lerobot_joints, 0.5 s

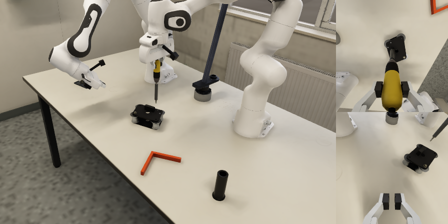R joints -12 29 17 112 20 85 15, 511 -236 146, -69 39 -61, 38 91 16, 9. L joints 23 -14 24 137 7 56 -38, 370 19 307, 0 0 -100, 99 17 0, 31. Camera 1164 945 818, -58 -62 -53, -74 67 4
{"right_j1.pos": -11.8, "right_j2.pos": 29.2, "right_j3.pos": 17.3, "right_j4.pos": 111.7, "right_j5.pos": 20.0, "right_j6.pos": 84.9, "right_j7.pos": 15.2, "right_grip.pos": 11, "left_j1.pos": 23.3, "left_j2.pos": -14.4, "left_j3.pos": 23.6, "left_j4.pos": 137.1, "left_j5.pos": 6.9, "left_j6.pos": 56.2, "left_j7.pos": -37.9, "left_grip.pos": 39}

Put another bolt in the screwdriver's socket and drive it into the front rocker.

{"right_j1.pos": -17.0, "right_j2.pos": 15.0, "right_j3.pos": 12.5, "right_j4.pos": 130.7, "right_j5.pos": 12.0, "right_j6.pos": 66.8, "right_j7.pos": -1.0, "right_grip.pos": 12, "left_j1.pos": 24.4, "left_j2.pos": -14.6, "left_j3.pos": 24.5, "left_j4.pos": 143.5, "left_j5.pos": 8.0, "left_j6.pos": 50.3, "left_j7.pos": -37.2, "left_grip.pos": 0}
